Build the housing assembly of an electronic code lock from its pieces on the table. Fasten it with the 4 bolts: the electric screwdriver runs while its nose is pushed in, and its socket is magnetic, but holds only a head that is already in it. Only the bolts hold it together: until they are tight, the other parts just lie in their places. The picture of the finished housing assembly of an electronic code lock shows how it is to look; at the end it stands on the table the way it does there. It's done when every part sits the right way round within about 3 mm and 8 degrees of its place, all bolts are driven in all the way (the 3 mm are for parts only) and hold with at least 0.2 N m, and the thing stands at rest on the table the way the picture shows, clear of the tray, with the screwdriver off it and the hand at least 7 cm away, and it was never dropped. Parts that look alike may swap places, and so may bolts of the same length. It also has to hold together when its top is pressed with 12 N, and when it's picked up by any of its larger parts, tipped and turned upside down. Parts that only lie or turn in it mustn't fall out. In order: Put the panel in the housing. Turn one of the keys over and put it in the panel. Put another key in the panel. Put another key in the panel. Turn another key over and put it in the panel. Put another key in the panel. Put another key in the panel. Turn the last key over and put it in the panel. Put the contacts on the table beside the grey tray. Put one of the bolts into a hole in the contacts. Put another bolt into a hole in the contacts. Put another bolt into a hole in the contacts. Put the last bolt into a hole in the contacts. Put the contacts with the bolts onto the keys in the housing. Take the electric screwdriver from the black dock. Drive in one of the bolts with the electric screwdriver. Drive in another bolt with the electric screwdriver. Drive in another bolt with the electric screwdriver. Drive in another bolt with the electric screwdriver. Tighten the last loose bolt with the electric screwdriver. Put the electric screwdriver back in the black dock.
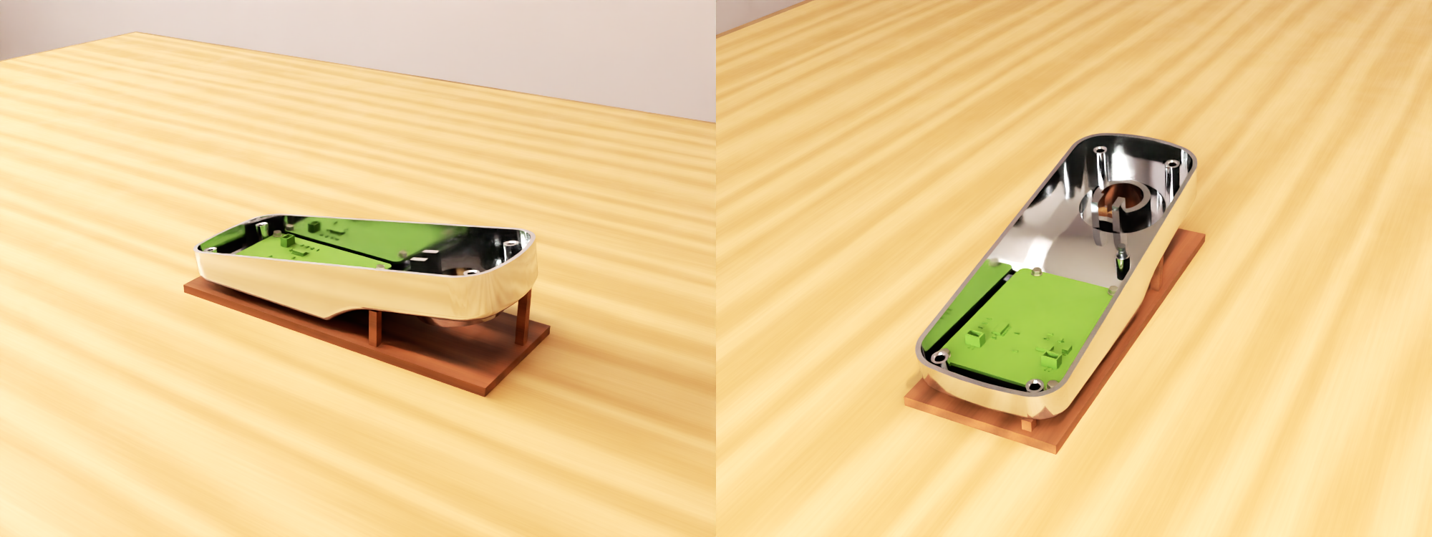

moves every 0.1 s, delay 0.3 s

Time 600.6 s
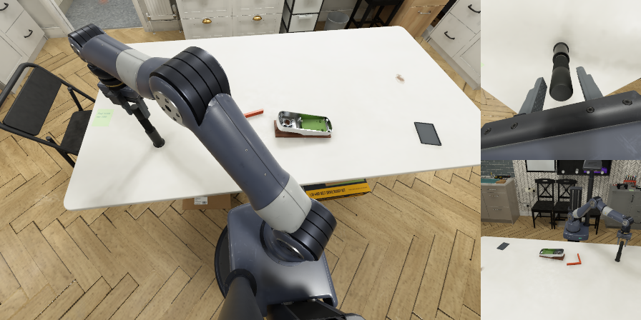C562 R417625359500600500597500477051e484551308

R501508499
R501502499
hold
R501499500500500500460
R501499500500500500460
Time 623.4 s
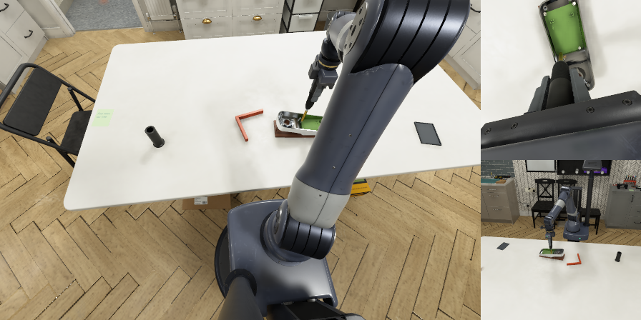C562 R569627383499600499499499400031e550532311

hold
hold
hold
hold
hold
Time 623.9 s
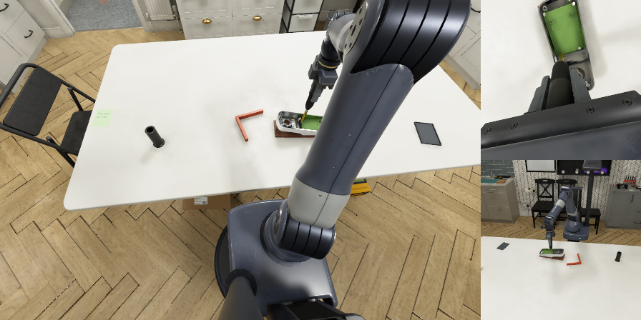C562 R569627383499600499499499400031e550532310

hold
hold
hold
hold
hold
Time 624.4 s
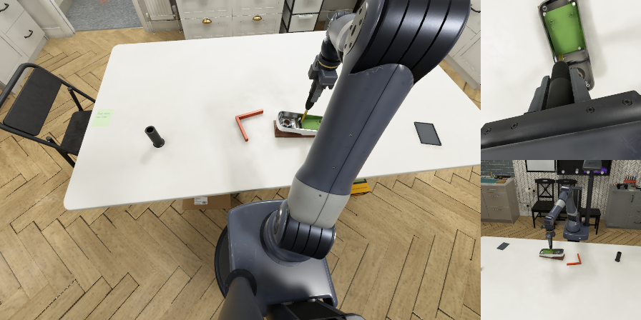C562 R569627383499600499499499400031e550532310

hold
hold
hold
hold
hold
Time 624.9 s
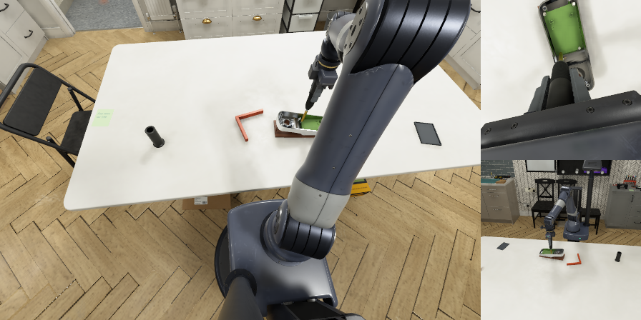C562 R569627383499600499499499400031e550532310

hold
hold
R501497500
R500490501
R501482500
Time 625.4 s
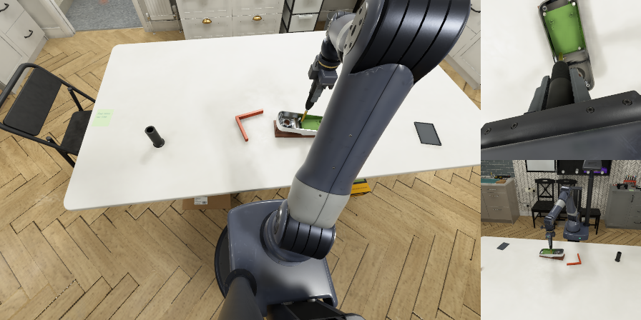C562 R569627383499600499499499400031e550532310

R503478499
R504483499
R502492499
hold
hold
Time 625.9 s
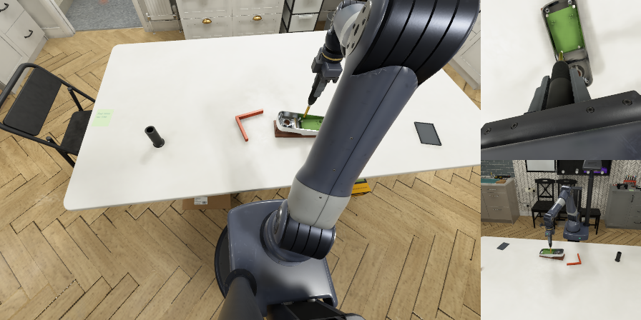C562 R570620383499600500499500400031e549531308

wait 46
R500500499
R498508499
R497516499
R498516498
R500510497
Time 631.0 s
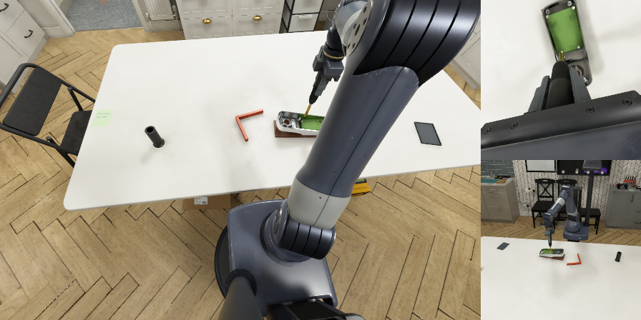C562 R570620383499600500499500400031e549531308

R500504498
R500502498
hold
R501500499
R501500499
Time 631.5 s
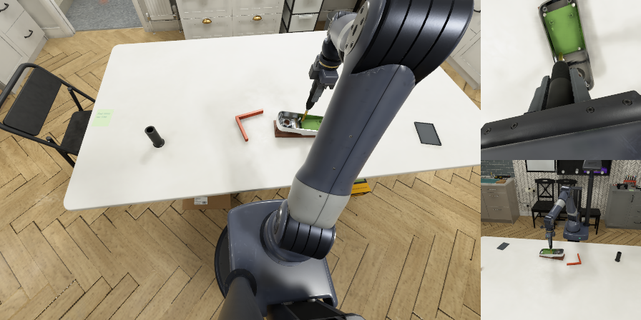C562 R570627382499600500499500400031e550532310

hold
R499500499
R499500500
R500499501
R500499501
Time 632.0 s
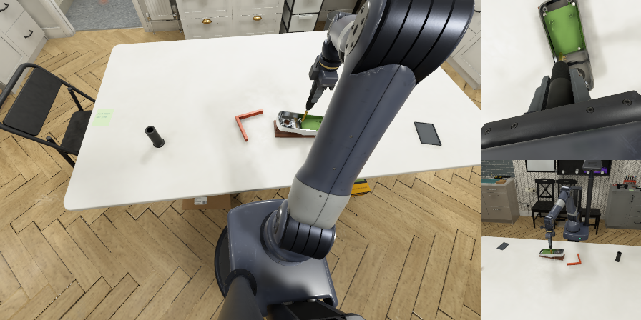C562 R570627382499600500499500400031e550532310

R500499501
hold
hold
hold
R500498499
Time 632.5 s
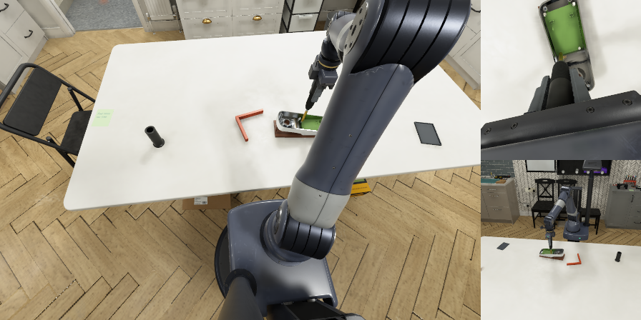C562 R570627383499600499499499400031e550532310

hold
R500499499
hold
R500500499
hold
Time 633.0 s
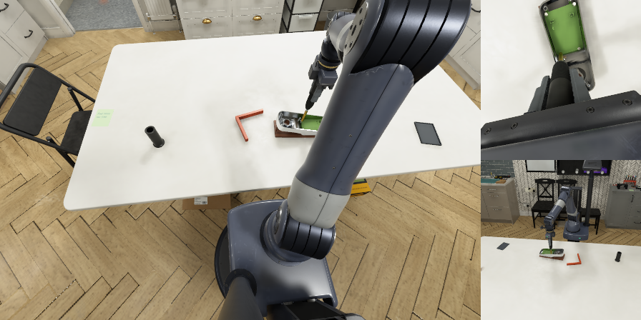C562 R569627383499600500499500400031e550532310

hold
hold
hold
hold
hold
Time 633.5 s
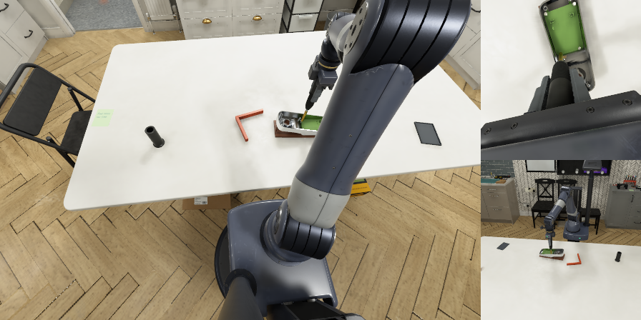C562 R569627383499600500499500400031e550532310

hold
hold
hold
R500500499
hold
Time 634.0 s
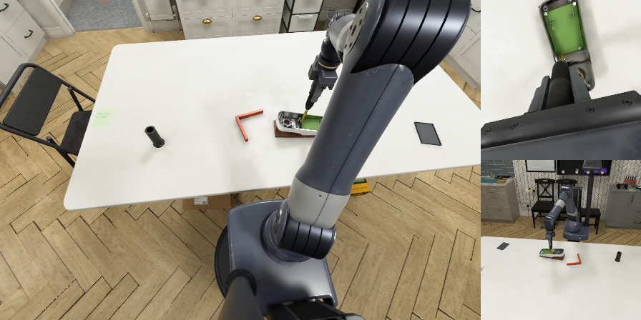C562 R569627383499600500499500400031e550532310

hold
hold
hold
hold
hold
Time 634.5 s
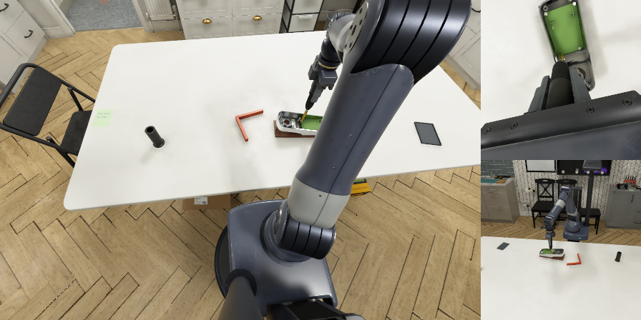C562 R569627383499600500499500400031e550532310

hold
R500501499
R500502499
R500503499
R500503499
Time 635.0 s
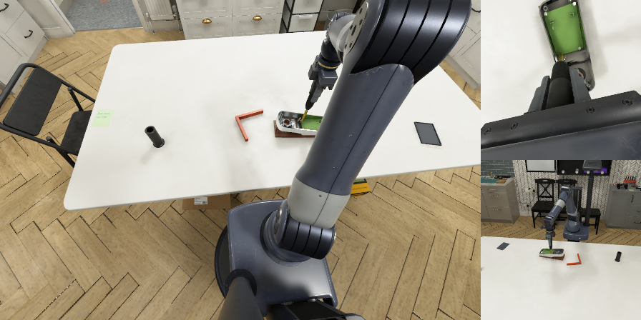C562 R569627383499600500499500400031e550532310

hold
hold
hold
R500502499
hold
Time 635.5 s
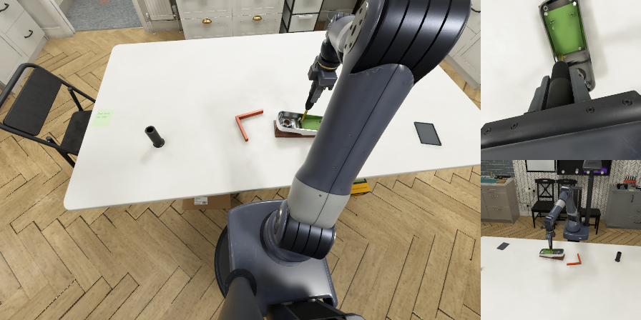C562 R569628383499600500499500400031e550532310

R500503500
hold
hold
hold
hold
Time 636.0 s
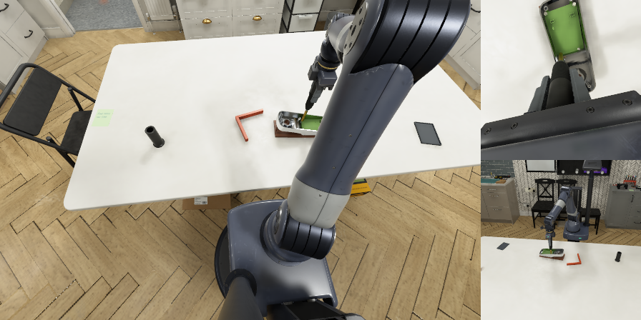C562 R569628383499600500499500400031e550532311

hold
hold
hold
hold
hold
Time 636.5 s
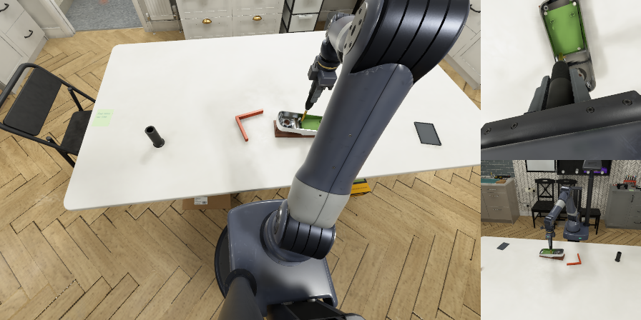C562 R569628383499600500499500400031e550532311

hold
hold
hold
hold
hold
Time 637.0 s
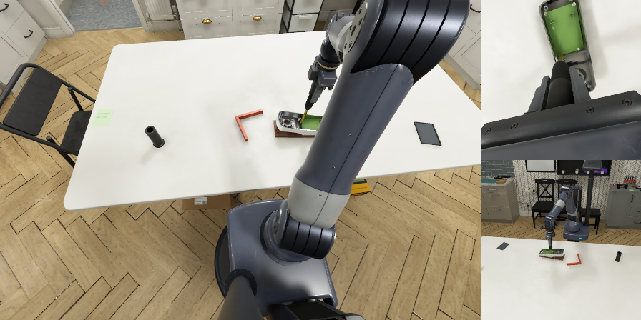C562 R569628383499600500499500400031e550532311

hold
hold
hold
hold
hold
